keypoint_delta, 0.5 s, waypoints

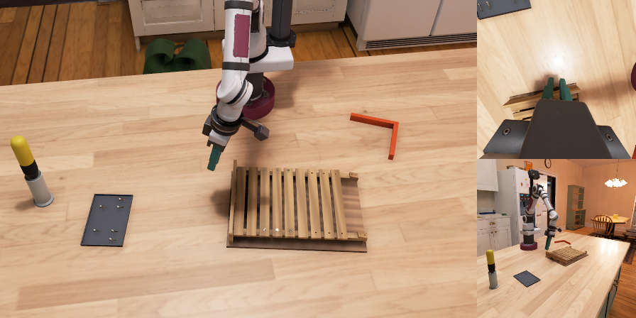R -57 887 805, -21 97 10, 33 -3 94, 11. Camera 995, 0 74 68, 100 0 0

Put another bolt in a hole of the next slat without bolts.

R282507485550506477534508480
